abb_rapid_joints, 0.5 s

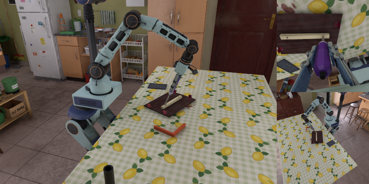R joints -9 33 4 88 6 78 20, 466 128 169, -34 7 -94, -16 -99 -2, 28. Torso joints 278. Base. Camera 677 -1083 726, -31 85 -43, 94 33 -3
MoveAbsJ [-8.6,32.5,4.4,87.8,5.7,78.3,19.6], vmax, fine, tool0;
g_MoveTo 28.4;
Set_torso [278.4];
Set_base [0.0,0.0,0.0];

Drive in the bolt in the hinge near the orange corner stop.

MoveAbsJ [-6.9,36.7,4.6,81.9,6.9,83.6,17.8], vmax, fine, tool0;
g_MoveTo 1.5;
Set_base [0.1,0.1,0.0];
